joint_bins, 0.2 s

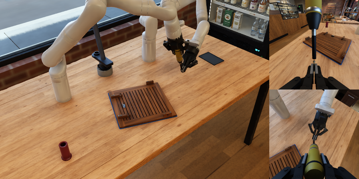R joints 32 45 -27 55 -4 70 -101, 447 202 1036, -15 41 -90, 81 58 13, 33. L joints -82 75 -64 125 5 27 102, 412 300 867, 30 -83 -47, -94 -33 -1, 2. Camera 1337 -752 1770, -64 47 -61, 62 79 -4

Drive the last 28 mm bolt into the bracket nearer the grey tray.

128 129 128 128 127 127 127 69 128 128 128 128 128 128 128 0
